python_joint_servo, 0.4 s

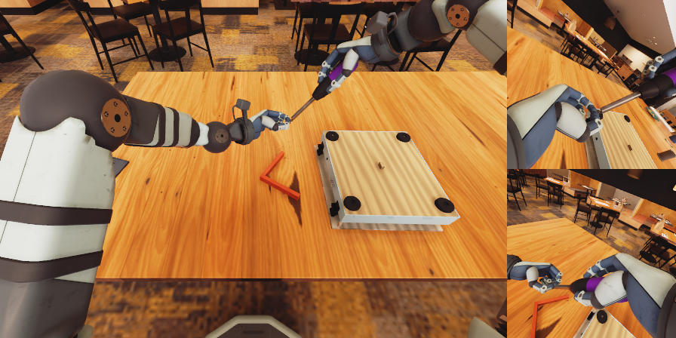R joints 133 36 62 70 48 -39 -37, 600 -164 297, -14 48 -86, 97 23 -3, 24, tips 13 16 105, 18 52 105, 3 54 105, -11 48 102. L joints 127 -5 9 88 -48 21 56, 589 -98 195, -6 -99 -11, -98 4 21, 0, tips 15 -33 90, 16 -43 92, 6 -36 57, -8 -35 51. Torso joints 588. Base. Head 0 50. Camera 132 -1 557, 64 0 -77, 0 -100 0
right.servo_j([2.326, 0.624, 1.078, 1.222, 0.841, -0.679, -0.648])
right.gripper.move(0.024)
right.move_thumb(0.013, 0.016, 0.105)
right.move_index(0.018, 0.052, 0.105)
right.move_middle(0.003, 0.054, 0.105)
right.move_ring(-0.011, 0.048, 0.102)
left.servo_j([2.211, -0.092, 0.157, 1.536, -0.843, 0.365, 0.974])
left.gripper.move(0.000)
left.move_thumb(0.015, -0.033, 0.090)
left.move_index(0.016, -0.043, 0.092)
left.move_middle(0.006, -0.036, 0.057)
left.move_ring(-0.008, -0.035, 0.051)
torso.move(0.588)
base.move(0.000, 0.000, 0.000)
head.move(-0.001, 0.872)

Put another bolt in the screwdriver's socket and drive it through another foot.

right.servo_j([2.356, 0.610, 1.054, 1.176, 0.864, -0.721, -0.664])
right.gripper.move(0.010)
right.move_thumb(0.014, 0.038, 0.100)
right.move_index(0.017, 0.043, 0.102)
right.move_middle(0.004, 0.044, 0.100)
right.move_ring(-0.011, 0.049, 0.102)
left.servo_j([2.166, -0.076, 0.162, 1.537, -0.892, 0.433, 0.906])
left.move_thumb(0.016, -0.036, 0.089)
left.move_index(0.017, -0.040, 0.090)
left.move_middle(0.006, -0.036, 0.058)
left.move_ring(-0.008, -0.035, 0.050)
